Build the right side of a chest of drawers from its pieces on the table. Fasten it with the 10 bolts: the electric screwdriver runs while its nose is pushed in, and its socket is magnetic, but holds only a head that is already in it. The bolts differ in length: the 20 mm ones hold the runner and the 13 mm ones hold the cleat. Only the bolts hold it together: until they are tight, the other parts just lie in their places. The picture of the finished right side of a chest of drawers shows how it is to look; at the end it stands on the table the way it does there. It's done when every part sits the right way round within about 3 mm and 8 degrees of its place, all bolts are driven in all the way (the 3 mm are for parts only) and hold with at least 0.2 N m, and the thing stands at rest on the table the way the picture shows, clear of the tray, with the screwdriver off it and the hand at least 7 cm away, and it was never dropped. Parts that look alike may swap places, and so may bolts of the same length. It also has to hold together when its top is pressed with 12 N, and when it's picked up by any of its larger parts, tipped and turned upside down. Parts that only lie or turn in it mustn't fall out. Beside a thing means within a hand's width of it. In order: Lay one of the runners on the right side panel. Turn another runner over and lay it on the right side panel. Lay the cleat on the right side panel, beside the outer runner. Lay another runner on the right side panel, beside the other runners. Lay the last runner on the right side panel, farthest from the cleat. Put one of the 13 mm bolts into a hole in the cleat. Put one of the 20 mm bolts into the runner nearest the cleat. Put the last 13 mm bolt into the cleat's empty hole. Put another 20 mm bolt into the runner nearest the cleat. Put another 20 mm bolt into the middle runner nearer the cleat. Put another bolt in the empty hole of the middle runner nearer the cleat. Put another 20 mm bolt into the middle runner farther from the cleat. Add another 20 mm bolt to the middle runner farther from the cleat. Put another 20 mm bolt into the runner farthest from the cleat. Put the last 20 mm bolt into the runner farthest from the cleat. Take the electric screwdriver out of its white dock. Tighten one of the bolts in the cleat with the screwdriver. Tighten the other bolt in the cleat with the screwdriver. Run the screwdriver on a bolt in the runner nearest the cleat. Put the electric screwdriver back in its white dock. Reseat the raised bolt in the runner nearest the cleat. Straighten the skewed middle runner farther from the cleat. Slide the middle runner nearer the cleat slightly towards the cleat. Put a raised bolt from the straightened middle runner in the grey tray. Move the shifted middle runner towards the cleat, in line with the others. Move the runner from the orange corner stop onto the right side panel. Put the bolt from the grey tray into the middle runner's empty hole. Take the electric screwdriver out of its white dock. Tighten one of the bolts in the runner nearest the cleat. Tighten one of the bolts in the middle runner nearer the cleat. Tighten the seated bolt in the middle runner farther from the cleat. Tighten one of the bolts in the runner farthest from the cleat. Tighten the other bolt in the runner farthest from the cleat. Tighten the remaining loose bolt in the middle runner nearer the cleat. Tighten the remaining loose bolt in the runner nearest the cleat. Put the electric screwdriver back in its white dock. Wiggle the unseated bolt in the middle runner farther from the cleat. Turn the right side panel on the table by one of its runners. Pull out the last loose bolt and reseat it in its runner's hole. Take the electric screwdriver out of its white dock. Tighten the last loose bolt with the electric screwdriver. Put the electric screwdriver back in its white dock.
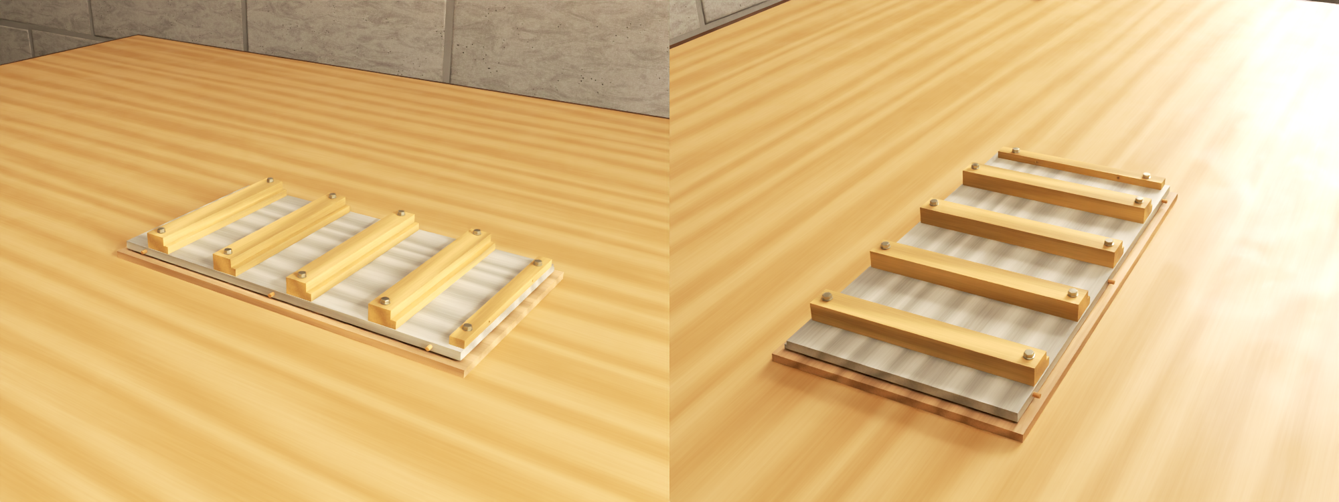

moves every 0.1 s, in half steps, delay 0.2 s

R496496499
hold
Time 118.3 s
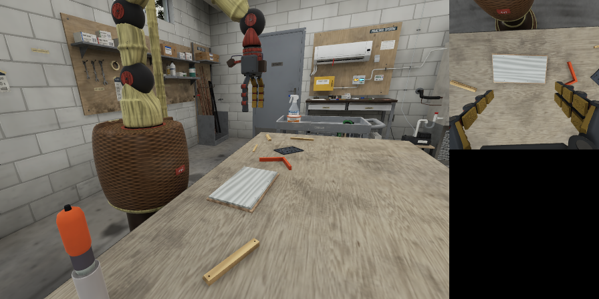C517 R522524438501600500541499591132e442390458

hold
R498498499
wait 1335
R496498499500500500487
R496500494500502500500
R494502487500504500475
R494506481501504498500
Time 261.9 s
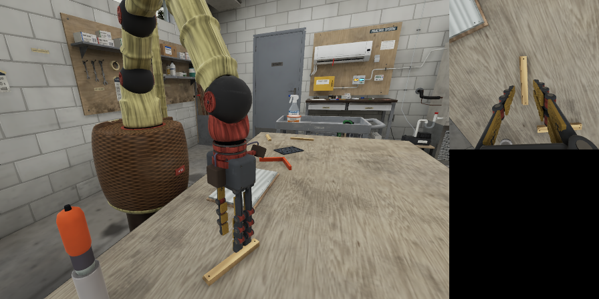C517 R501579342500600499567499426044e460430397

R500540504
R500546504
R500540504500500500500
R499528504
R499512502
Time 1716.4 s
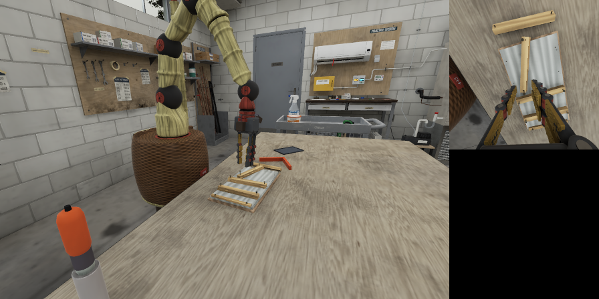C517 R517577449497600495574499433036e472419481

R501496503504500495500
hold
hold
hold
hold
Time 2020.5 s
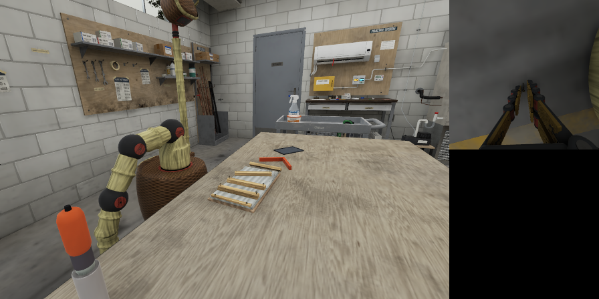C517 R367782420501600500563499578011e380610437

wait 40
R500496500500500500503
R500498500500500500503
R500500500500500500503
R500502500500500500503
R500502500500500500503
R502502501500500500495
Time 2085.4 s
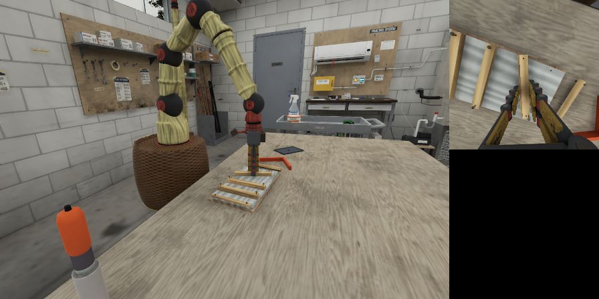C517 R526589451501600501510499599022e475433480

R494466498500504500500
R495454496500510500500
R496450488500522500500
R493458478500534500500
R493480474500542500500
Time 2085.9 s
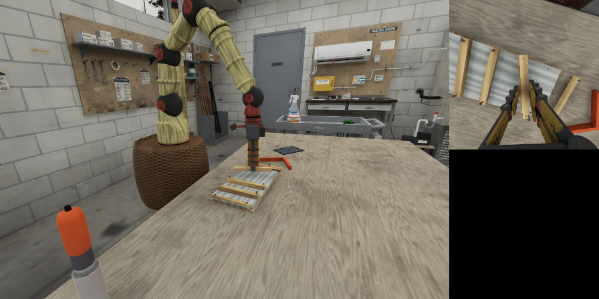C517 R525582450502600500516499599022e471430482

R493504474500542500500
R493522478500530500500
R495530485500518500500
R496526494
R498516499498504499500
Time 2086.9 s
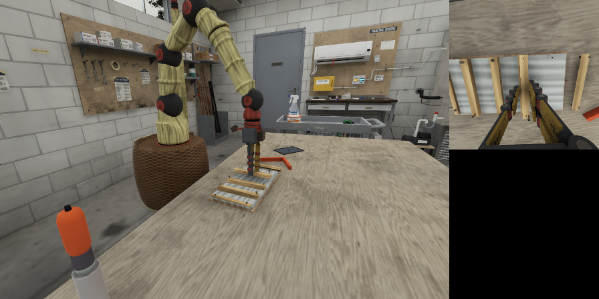C517 R524585443502600500549499587022e472431478

R497496501
hold
hold
hold
hold
hold
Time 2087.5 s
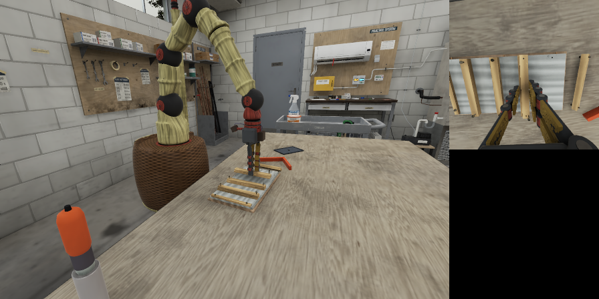C517 R524585443501600500548499587022e472431478

hold
hold
hold
hold
hold
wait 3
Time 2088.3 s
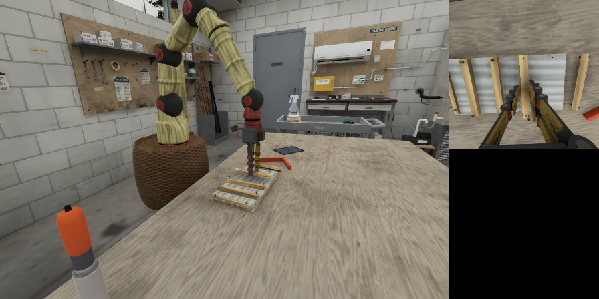C517 R524585443501600500548499587022e472431478

hold
hold
hold
hold
hold
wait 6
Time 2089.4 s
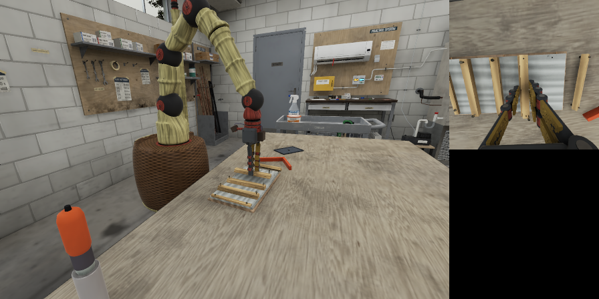C517 R524585443501600500548499587022e472431478

hold
hold
hold
hold
hold
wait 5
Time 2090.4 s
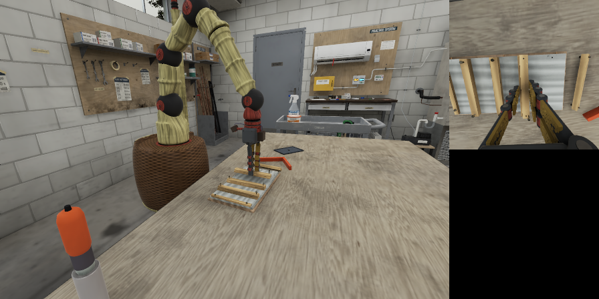C517 R524585443501600500548499587022e472431478

hold
hold
hold
hold
hold
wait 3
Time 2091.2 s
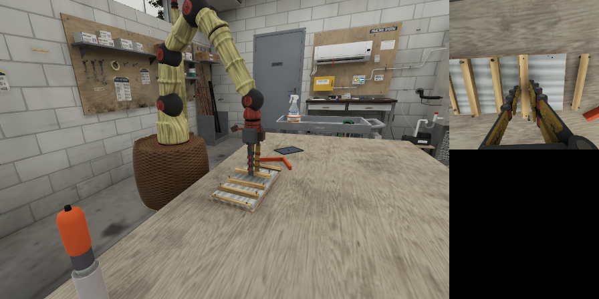C517 R524585443501600500548499587022e472431478

hold
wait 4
R498502499
R500508500498498499500
R499514502
R499516502
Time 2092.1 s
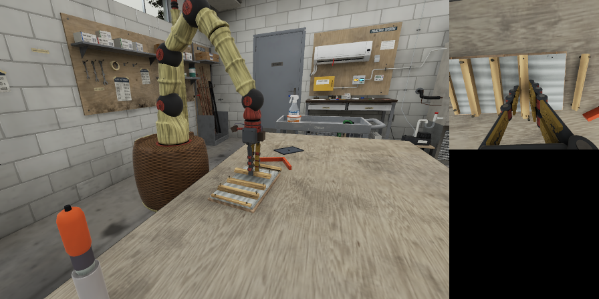C517 R524586443501600500548499587022e473432477

R499512502
R498506499
R497502501
hold
hold
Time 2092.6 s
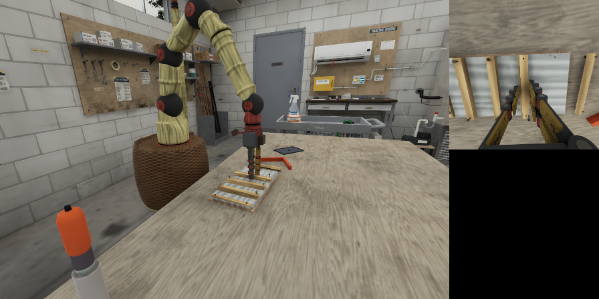C517 R524589443502600499548500588022e475433476

hold
hold
hold
hold
hold
hold
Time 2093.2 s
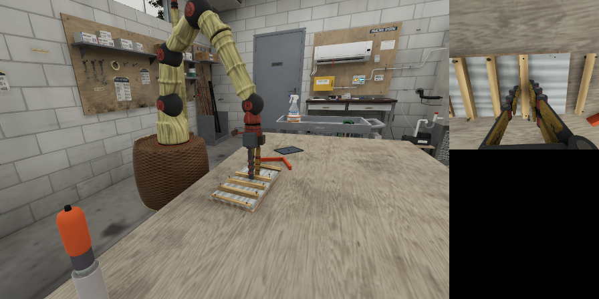C517 R524589443502600499548500588022e475434476

hold
hold
hold
hold
hold
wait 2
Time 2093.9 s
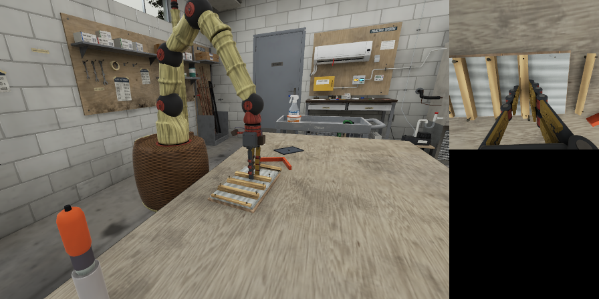C517 R524589443502600499548500588022e475434476

hold
hold
hold
hold
hold
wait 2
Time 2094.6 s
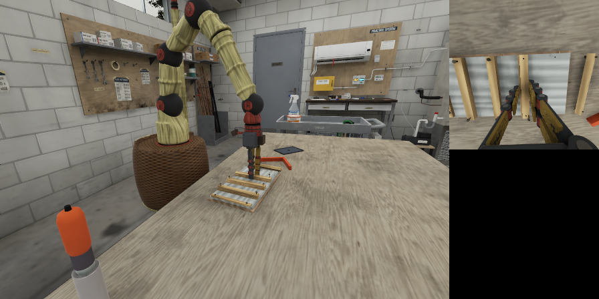C517 R524589443502600499548500588022e475434476

hold
hold
hold
hold
hold
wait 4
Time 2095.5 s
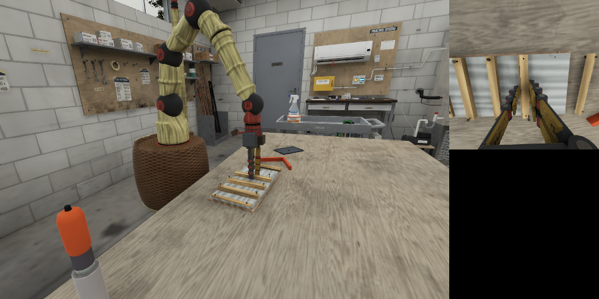C517 R524589443502600499548500588022e475434476

hold
hold
hold
hold
hold
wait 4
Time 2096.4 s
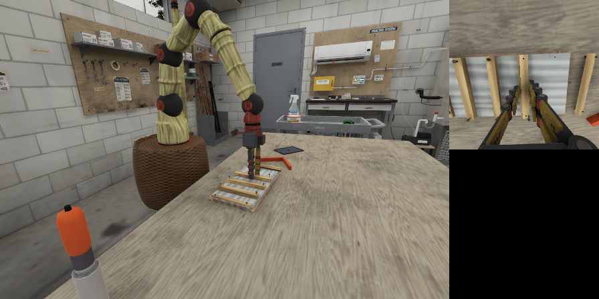C517 R524589443502600499548500588022e475434476

hold
hold
hold
hold
hold
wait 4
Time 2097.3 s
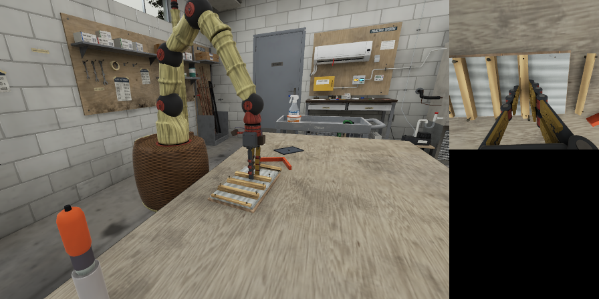C517 R524589443502600499548500588022e475434476

hold
hold
hold
hold
hold
hold
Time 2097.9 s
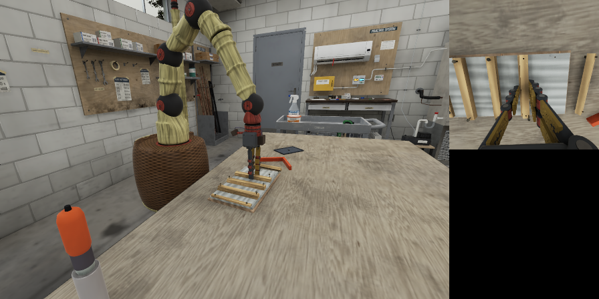C517 R524589443502600499548500588022e475434476

hold
hold
hold
hold
hold
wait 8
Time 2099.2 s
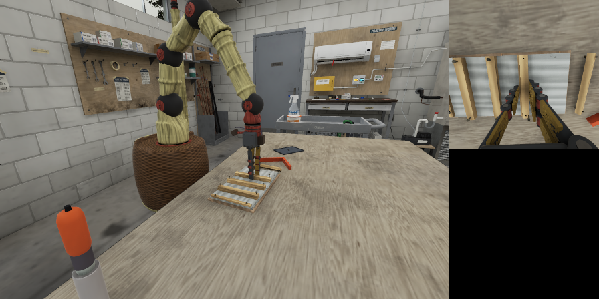C517 R524589443502600499548500588022e475434476

hold
hold
hold
hold
hold
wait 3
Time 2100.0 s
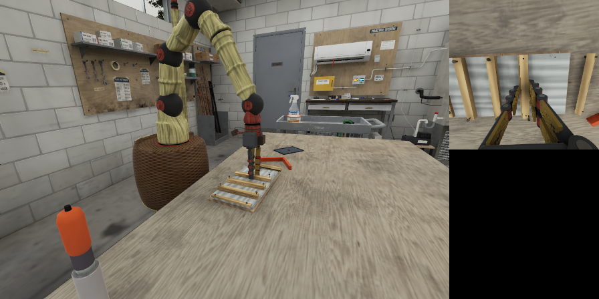C517 R524589443502600499548500588022e475434476

hold
hold
hold
hold
hold
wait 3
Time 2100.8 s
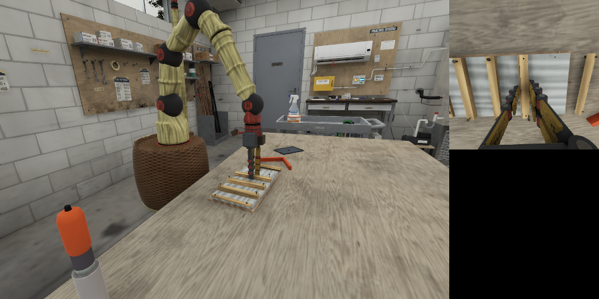C517 R524589443502600499548500588022e475434476

hold
hold
hold
hold
hold
hold
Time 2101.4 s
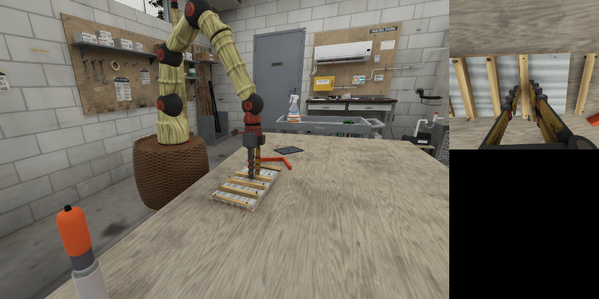C517 R524590443502600499548500588022e475434476

hold
hold
hold
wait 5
R497500501500500500515
R497500501500500500513
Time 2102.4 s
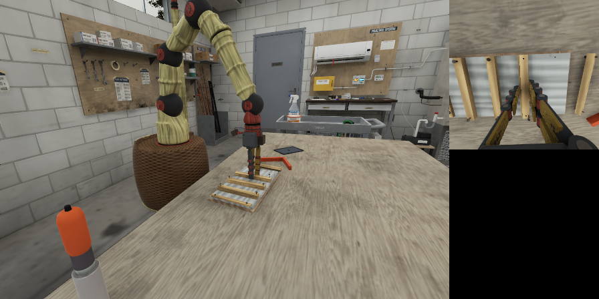C517 R524590443502600499548500588022e475434476

hold
hold
hold
hold
hold
hold
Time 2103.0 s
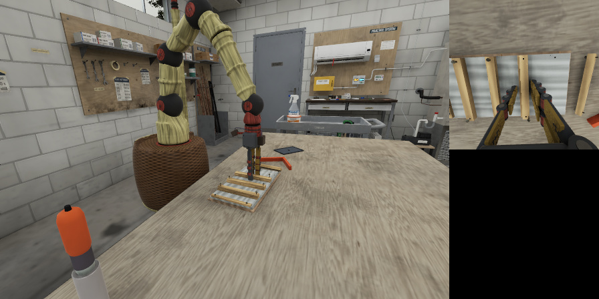C517 R524590444502600499548500588035e475434476

R498494499
R498490499
R499480502
R500470504
R506462513
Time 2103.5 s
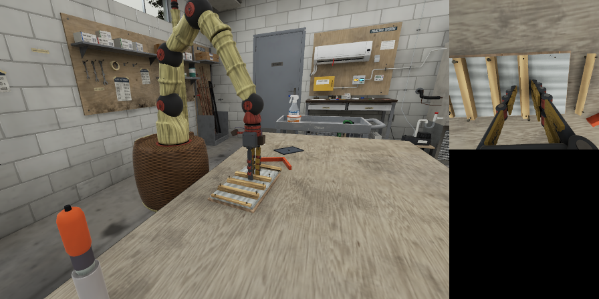C517 R524589443502600499548500588035e475433477

R512458524500502500500
R525458542500504500500
R535464560502506501500
R542478574502506501500
R548490581502506501500
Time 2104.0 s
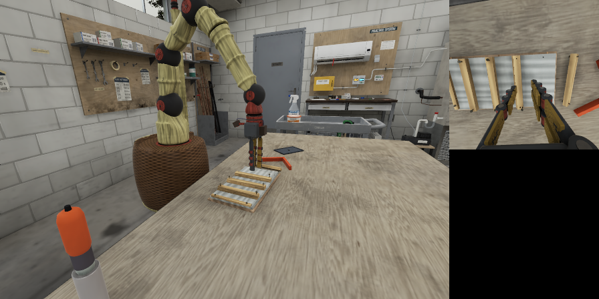C517 R527580449502600499549500587035e471429482

R545500579502506501500
R539506571503506499500
R531508554
R523506536503502499500
R512504519
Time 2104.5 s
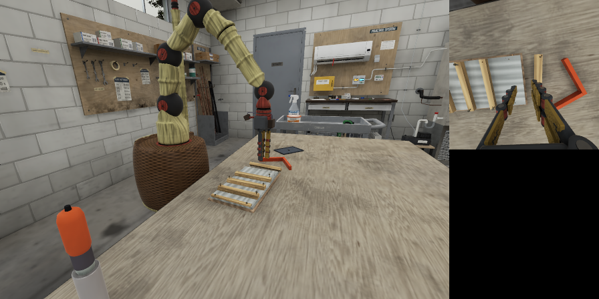C517 R539578469501600499554500584035e475429491

R503500508
hold
hold
hold
hold
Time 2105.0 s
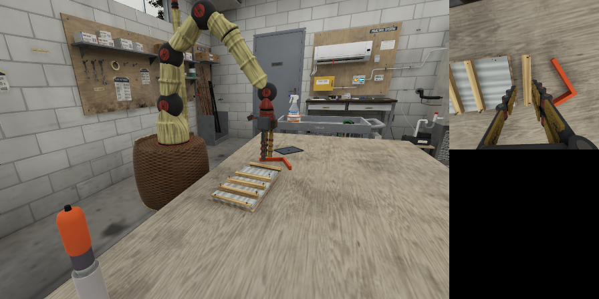C517 R543580474501600500555500584035e478430493

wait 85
R497502501
R499516504
R501530509
R501542509
R501544509
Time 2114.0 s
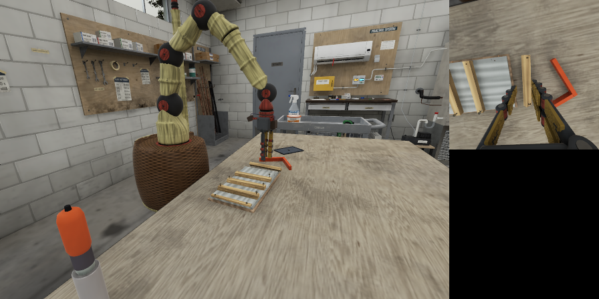C517 R543581475501600500555499584035e479431493

R498536506
R499522504
R499510504
R500500506
R502494507
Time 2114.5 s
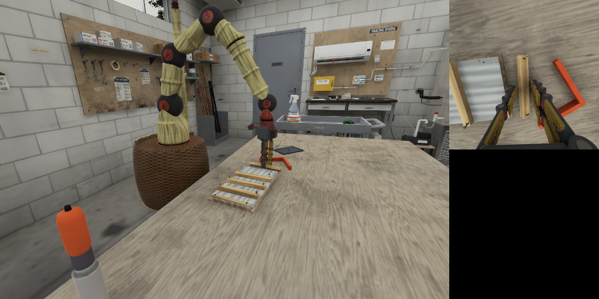C517 R544592477501600500555499584035e486436492

R502492507
R502492507
R502490507
R502490505
R504492506
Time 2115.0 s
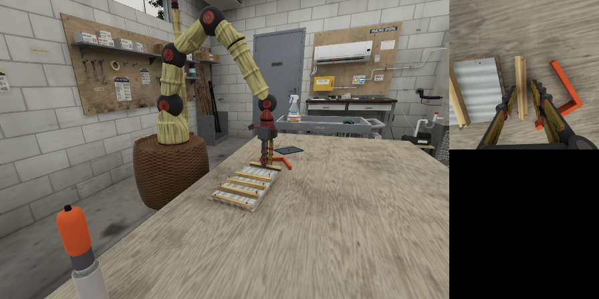C517 R544591479501600500555499584035e486436493

R504492506
R503492508
R502492507
R502492507
R502492507
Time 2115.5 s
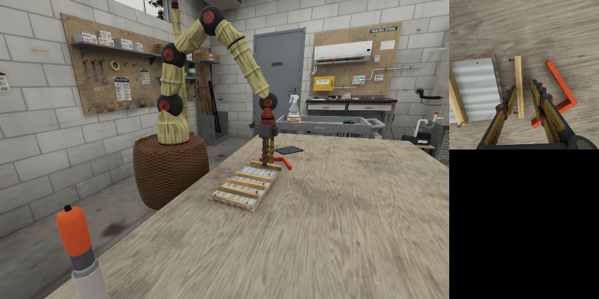C517 R546590481501600500555499584035e486436494

R503492508
R503492508
R503492508
R503494508
R504496506
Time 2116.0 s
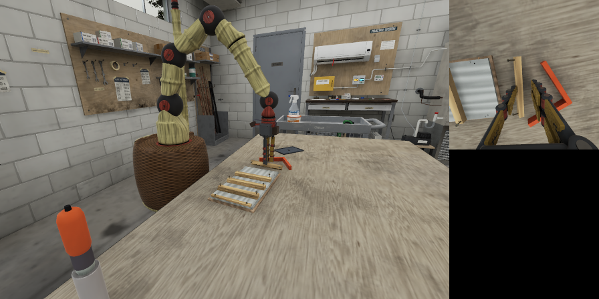C517 R547589483501600500555499584035e486435495

R502496505
hold
R499496502
hold
hold
